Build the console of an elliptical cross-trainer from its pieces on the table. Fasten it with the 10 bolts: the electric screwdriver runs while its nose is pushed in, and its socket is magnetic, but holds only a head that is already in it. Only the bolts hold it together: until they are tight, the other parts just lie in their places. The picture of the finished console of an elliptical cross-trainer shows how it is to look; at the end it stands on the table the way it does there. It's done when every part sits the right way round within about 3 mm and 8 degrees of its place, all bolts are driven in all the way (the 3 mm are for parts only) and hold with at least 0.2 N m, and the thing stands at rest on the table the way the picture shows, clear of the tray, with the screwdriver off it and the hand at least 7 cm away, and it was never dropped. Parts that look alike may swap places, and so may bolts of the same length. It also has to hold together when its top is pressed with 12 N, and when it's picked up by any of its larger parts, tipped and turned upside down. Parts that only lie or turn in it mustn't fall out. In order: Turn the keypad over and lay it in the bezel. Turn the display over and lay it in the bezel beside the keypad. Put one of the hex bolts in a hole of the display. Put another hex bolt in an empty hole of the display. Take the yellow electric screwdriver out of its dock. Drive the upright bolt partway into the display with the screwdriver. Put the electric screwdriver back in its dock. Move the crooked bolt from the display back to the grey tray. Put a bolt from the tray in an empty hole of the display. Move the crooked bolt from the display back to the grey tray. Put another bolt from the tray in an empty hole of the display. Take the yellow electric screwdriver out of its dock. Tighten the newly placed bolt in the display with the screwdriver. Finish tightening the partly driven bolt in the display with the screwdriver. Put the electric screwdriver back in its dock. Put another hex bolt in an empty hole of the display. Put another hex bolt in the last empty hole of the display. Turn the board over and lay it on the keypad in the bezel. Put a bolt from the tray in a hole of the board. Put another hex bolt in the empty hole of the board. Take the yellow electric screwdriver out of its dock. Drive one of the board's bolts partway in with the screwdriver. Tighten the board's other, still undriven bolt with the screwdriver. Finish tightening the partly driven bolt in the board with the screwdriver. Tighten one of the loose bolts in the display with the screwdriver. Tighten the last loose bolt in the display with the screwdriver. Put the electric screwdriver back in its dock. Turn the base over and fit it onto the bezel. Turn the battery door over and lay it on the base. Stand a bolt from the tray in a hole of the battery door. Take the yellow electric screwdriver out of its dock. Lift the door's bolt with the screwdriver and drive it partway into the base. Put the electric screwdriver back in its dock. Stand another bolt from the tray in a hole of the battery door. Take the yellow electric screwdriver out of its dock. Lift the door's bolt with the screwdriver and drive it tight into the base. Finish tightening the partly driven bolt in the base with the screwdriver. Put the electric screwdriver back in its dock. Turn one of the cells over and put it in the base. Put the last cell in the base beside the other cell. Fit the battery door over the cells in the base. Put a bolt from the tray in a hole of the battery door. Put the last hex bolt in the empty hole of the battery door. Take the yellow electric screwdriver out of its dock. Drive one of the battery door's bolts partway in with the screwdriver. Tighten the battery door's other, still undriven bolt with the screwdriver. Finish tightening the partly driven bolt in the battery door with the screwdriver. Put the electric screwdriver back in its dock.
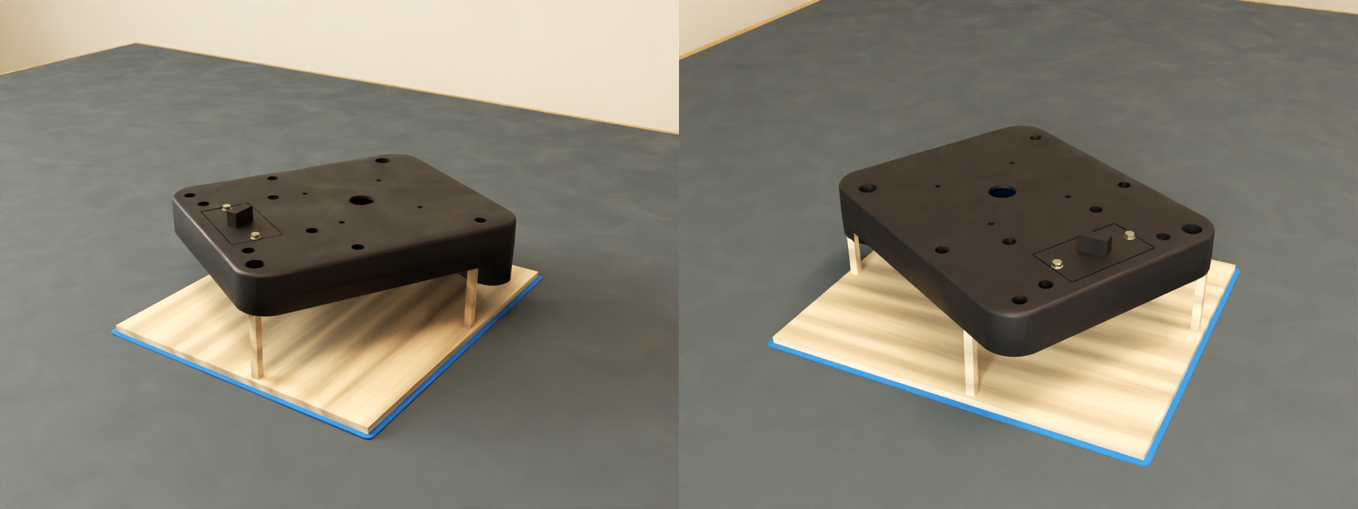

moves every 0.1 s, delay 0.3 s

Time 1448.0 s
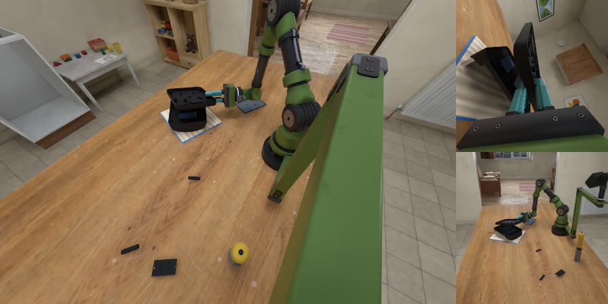C554 R472601402401498485498403525019e537526397

R500485499482499498500
R500485500483499498500
R500486500483500498500
R500487500482500498500
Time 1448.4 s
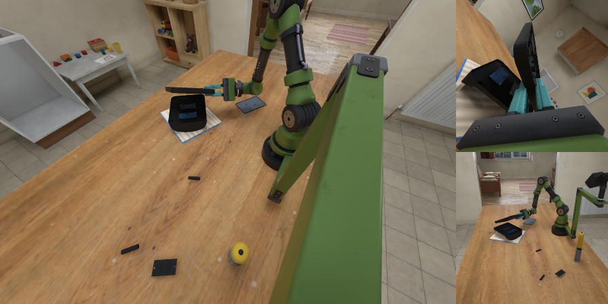C554 R471594403401498486494414551019e537520391

R501487501482500498500
R501488501482500498500
R500489500482500498500
R500490500482499498500
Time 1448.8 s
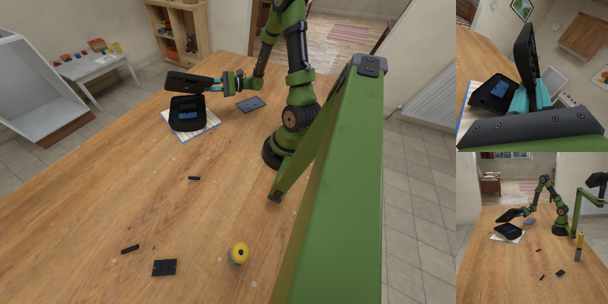C554 R471588402401498485491431572019e537516386

R501492499483499498500
R500493500483500498500
R500495500482500497500
R501497500482500497500
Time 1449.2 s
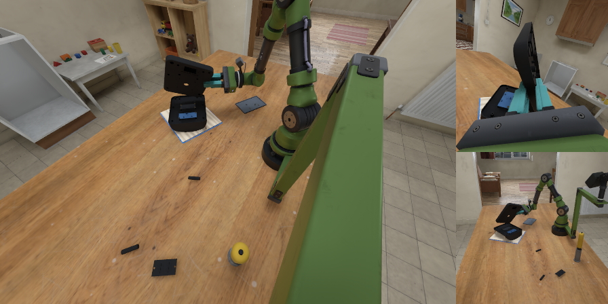C554 R472583403401498485488454588019e538513381

R501498500482500498500
R500498500482500498500
R500499500483500498500
R500500500483500498500
